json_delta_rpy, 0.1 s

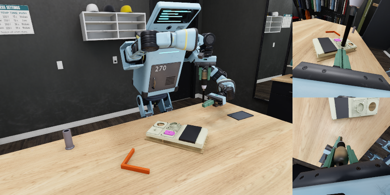R 481 10 1076, 0 0 -100, -75 -66 0, 34. L 482 23 906, 0 -98 -19, -100 0 0, 2. Base. Camera 1203 -731 1294, -85 42 -31, 46 89 -5

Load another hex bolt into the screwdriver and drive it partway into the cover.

{"right": {"grip": 0.00}, "left": {"grip": 0.00}}
